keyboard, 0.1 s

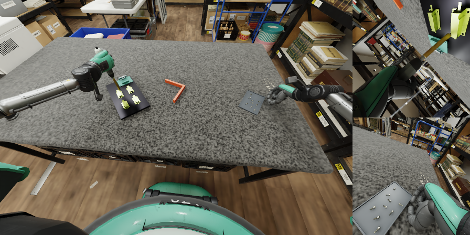R 463 483 421, -29 95 11, 35 1 94, 1, tips 17 35 106, 18 59 108, 6 44 74, -10 40 66, -21 39 60. L -365 318 549, -64 7 76, -76 -17 -63, 0, tips 35 -64 103, 20 -39 66, 6 -38 67, -9 -33 63, -21 -31 61. Base. Camera 507, -1 83 55, 100 1 0

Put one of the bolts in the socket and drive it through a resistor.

L> f1
